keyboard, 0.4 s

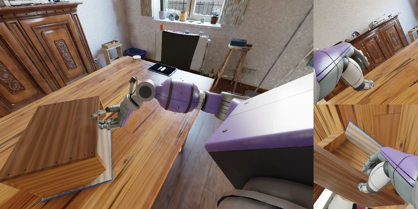R -223 362 305, -95 1 -30, 1 100 -1, 30, tips 15 24 124, 24 69 126, 6 69 126, -10 41 66. L -566 256 4, -26 85 46, 59 52 -62, 39, tips 15 -20 124, 24 -74 125, 6 -74 125, -10 -40 66. Base. Head -43 43. Camera 559, 0 68 73, 100 0 0

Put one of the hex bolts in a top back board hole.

R> d10 w3
